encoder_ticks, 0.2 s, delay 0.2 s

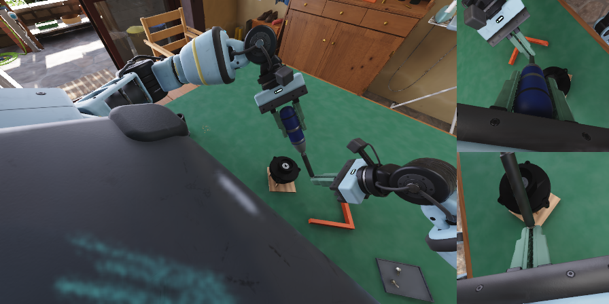R joints 93 28 -80 99 -95 61 -23, 482 13 133, 0 56 -83, 100 0 -1, 4. L joints 89 50 -57 106 -72 74 -90, 479 138 257, -4 -70 -71, -65 56 -51, 37. Torso joints 430. Head 45 55. Camera 153 51 569, 41 41 -82, 71 -71 0
3108,2365,1139,3179,962,2744,1783,4,3063,2615,1403,3258,1232,2894,1024,37,430,2559,2673

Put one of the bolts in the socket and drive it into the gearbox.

3108,2362,1142,3180,964,2740,1783,0,3060,2615,1402,3261,1229,2887,1025,27,430,2559,2673
